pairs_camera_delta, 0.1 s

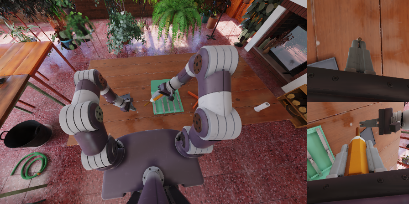R 18 -32 698, -64 44 63, -76 -24 -60, 33. L -162 60 854, 50 38 78, -10 92 -39, 2. Base. Camera 1595, 0 -50 -87

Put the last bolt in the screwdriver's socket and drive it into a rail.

R: position x=-19 y=+13 z=+18 rotation rx=+0.0 ry=-0.1 rz=+0.1 grip=-33 | L: position x=+17 y=+14 z=-17 rotation rx=-6.1 ry=-1.3 rz=-11.4 grip=-2 | base forward=+0 left=+0 turn_left=+0.0
